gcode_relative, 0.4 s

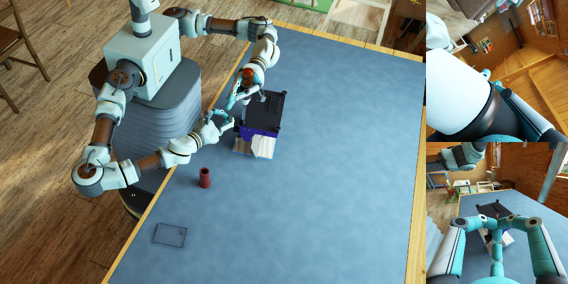R 435 -144 1086, 35 93 -11, 79 -35 -50, 0, tips 0 -7 133, 6 4 133, -7 4 132. L 486 -241 1277, -5 -100 -3, 100 -5 1, 24, tips 0 -20 139, 16 -14 156, -17 -8 156. Base. Camera 718 -947 2034, -24 57 -79, 92 40 1

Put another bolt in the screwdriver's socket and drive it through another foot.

T1 G91 G1 X28.6 Y-10.7 Z3.0
T2 G91 G1 X0.0 Y0.0 Z0.0 A0.0 B0.0 C0.0 S22.2
T2 M100 (index) 0.0 -0.2 -0.5
T2 M100 (middle) 0.9 0.3 0.0
